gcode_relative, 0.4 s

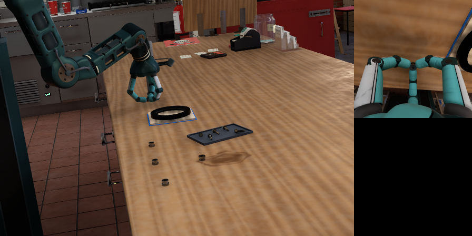R 261 363 781, 0 0 -100, 10 -99 0, 13, tips 0 -15 136, 13 7 136, -13 7 136. Base. Camera 995 -1219 1194, -36 89 -27, 93 35 -11

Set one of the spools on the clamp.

G91 G1 X40.8 Y-50.0 Z22.1 A0.0 B0.0 C0.0 S9.1
